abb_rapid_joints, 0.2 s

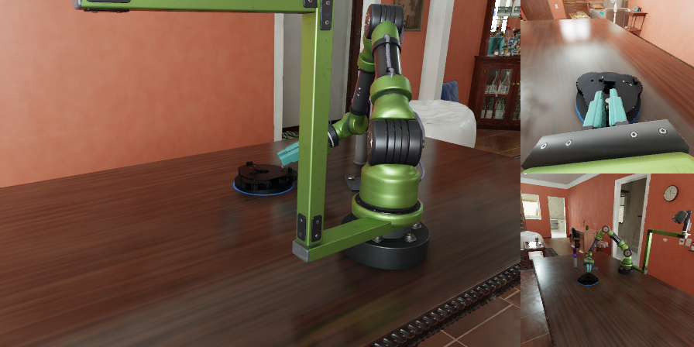R joints 40 42 5 110 42 84 -8, 405 -47 836, 37 83 -41, 93 -31 21, 13. Camera -494 604 1175, 80 -51 -33, -54 -84 0
MoveAbsJ [39.5,42.0,5.2,110.5,42.3,83.9,-8.0], vmax, fine, tool0;
g_MoveTo 12.5;

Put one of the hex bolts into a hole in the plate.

MoveAbsJ [39.2,42.5,5.0,110.4,42.9,83.5,-7.5], vmax, fine, tool0;
g_MoveTo 0.0;
